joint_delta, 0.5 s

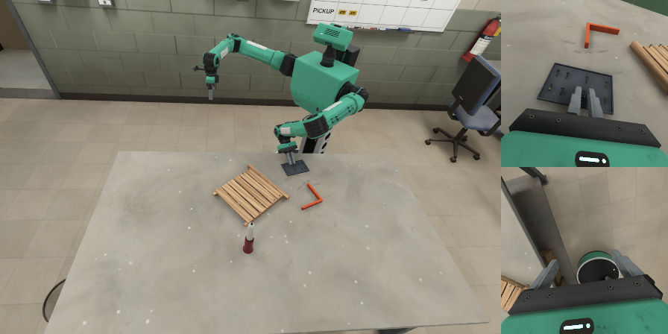R joints 110 68 -101 99 -82 96 -106, 558 -442 252, -1 0 -100, -69 -73 0, 106. L joints 94 3 -132 114 78 -106 5, 428 157 23, 29 78 -56, 94 -35 0, 13. Torso joints 569. Base. Camera 1427 716 1127, -51 -46 -73, -72 69 8

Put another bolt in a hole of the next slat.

R500499500499500500500500 L495498497494496501499487 B500500500
